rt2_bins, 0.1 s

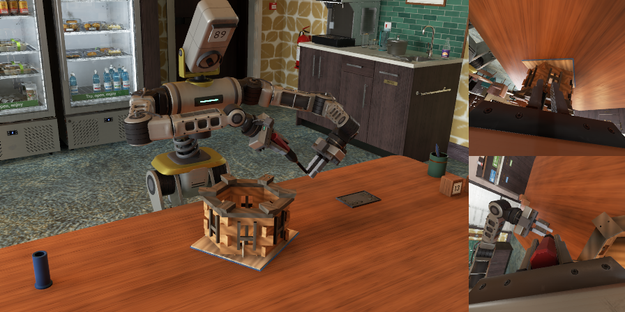R 457 88 299, 19 80 -57, 56 -56 -61, 30. L 444 219 178, -11 -66 -75, 99 -4 -11, 16. Base. Camera 1688 -857 827, -80 49 -34, 52 85 1

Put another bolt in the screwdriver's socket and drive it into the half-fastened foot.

0 128 128 128 128 128 128 255 128 128 128 128 128 128 217 128 128 128
